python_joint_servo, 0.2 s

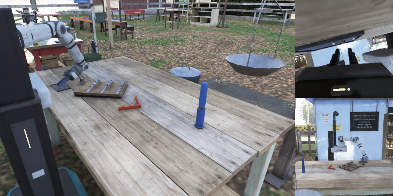R joints 50 82 65 25 96 25, 424 -289 36, -21 89 -41, -98 -15 16, 25. Torso joints 585. Base. Camera -1024 8 578, 73 -53 -44, -59 -81 0
arm.servo_j([0.873, 1.425, 1.133, 0.433, 1.672, 0.434])
arm.gripper.move(0.025)
torso.move(0.585)
base.move(0.000, 0.000, 0.000)

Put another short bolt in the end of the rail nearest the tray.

arm.servo_j([0.873, 1.431, 1.129, 0.437, 1.675, 0.437])
